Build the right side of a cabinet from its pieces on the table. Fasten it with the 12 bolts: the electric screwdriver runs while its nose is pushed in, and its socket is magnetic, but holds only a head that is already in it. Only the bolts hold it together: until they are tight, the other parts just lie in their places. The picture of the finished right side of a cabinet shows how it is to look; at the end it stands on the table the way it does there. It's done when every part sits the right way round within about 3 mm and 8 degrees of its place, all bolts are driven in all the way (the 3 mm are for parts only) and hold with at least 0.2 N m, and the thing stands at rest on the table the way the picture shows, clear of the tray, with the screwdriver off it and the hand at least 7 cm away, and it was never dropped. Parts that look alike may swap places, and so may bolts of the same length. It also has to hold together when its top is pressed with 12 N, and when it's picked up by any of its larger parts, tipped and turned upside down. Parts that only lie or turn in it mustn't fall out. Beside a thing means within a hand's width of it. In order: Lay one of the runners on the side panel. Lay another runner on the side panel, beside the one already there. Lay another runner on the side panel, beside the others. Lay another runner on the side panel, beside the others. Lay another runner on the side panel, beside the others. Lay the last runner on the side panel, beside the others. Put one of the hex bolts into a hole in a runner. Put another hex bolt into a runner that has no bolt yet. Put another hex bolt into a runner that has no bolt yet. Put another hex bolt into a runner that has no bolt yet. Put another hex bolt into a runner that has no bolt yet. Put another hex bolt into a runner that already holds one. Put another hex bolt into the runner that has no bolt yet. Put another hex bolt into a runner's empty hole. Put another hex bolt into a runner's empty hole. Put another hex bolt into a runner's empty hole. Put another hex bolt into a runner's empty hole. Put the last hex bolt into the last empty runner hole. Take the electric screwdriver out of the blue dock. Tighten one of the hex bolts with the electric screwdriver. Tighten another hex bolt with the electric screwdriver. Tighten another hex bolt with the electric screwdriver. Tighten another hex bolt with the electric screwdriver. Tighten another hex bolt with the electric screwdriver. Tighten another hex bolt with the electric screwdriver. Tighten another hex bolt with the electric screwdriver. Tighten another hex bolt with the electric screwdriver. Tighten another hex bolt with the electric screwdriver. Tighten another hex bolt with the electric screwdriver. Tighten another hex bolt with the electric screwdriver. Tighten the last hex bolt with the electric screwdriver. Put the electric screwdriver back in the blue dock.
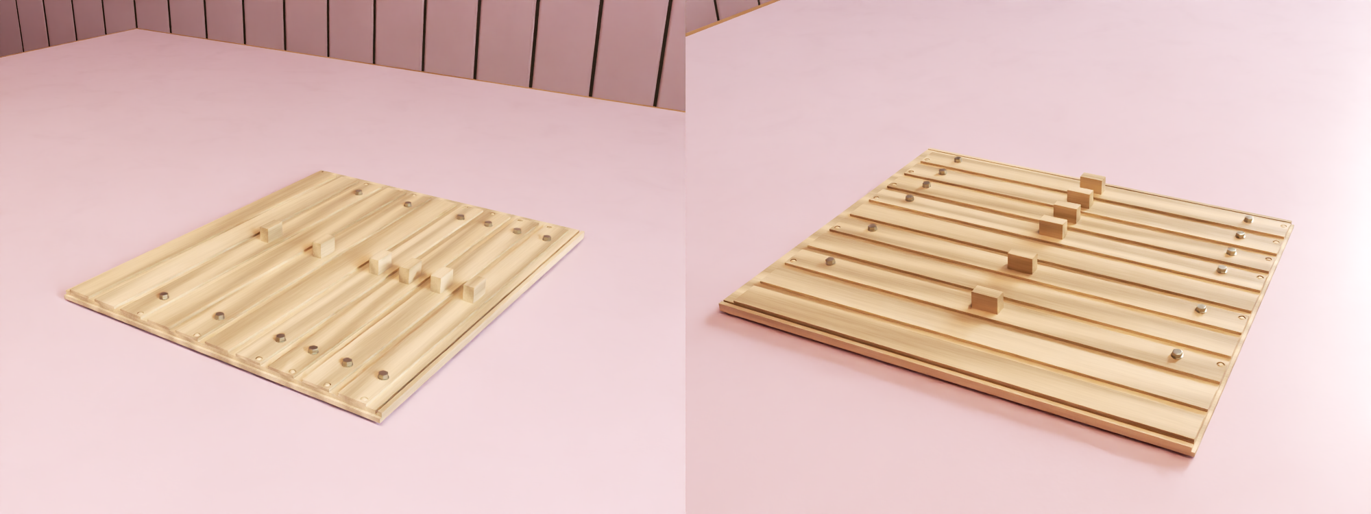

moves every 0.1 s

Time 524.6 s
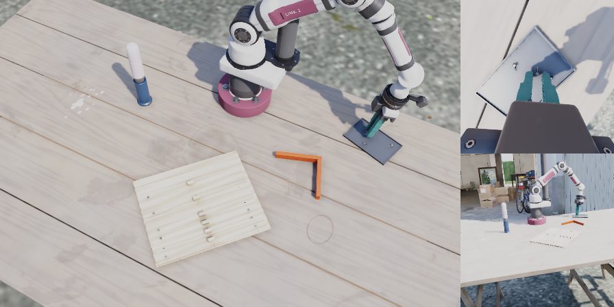C557 R606768447485599502513500599013

R500504500
R500505500
R500505500
R500504500500499500500
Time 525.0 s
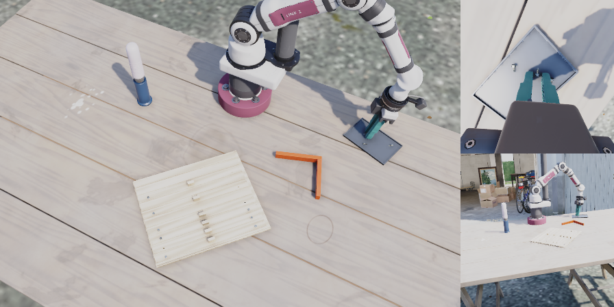C557 R606770447485599502513500599013

hold
hold
R500501500500500499487
hold
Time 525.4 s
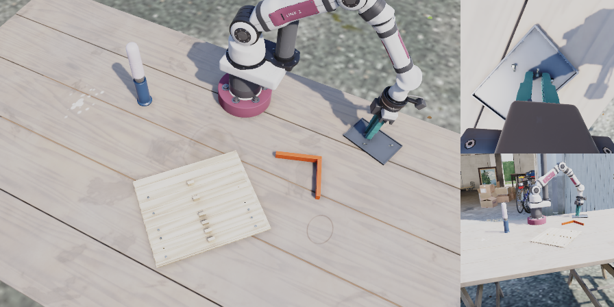C557 R606771447486599502512500599009

R500501500500500500500
hold
hold
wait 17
R500498500
